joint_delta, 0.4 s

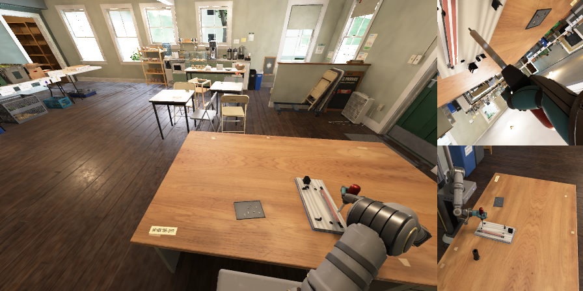R joints 39 50 -26 84 104 90 133, 515 -343 201, 97 -23 -4, 21 95 -21, 0, tips 31 55 85, 17 29 60, 4 29 60. Torso joints 507. Base. Camera 26 169 735, 80 11 -59, 13 -99 0

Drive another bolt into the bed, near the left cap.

R553586527400547466575500t498508494i500507483m500510486 B500500500
